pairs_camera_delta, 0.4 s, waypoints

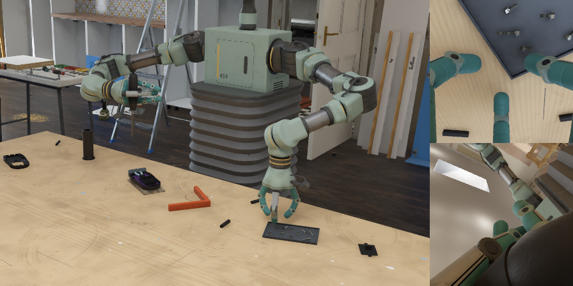R -206 -163 1893, 93 13 -34, 36 -26 90, 28, tips 0 27 135, 16 14 156, -16 8 156. L 176 207 1615, -3 96 29, -25 27 -93, 48, tips 0 34 143, 27 -16 144, -27 -15 143. Base. Camera 689, 3 -96 -29

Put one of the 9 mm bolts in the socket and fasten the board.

R: position x=+0 y=+0 z=+0 rotation rx=+0.0 ry=-0.1 rz=+0.3 grip=-1 thumb thumb_x=+0 thumb_y=+9 thumb_z=-8 index index_x=-2 index_y=-5 index_z=-1 middle middle_x=+2 middle_y=-6 middle_z=-1 | L: position x=+0 y=+2 z=+1 rotation rx=-0.4 ry=-0.1 rz=+0.1 grip=-1 thumb thumb_x=+0 thumb_y=-1 thumb_z=-1 index index_x=-1 index_y=+0 index_z=-1 middle middle_x=+1 middle_y=+0 middle_z=-1 | base forward=+0 left=+0 turn_left=+0.0
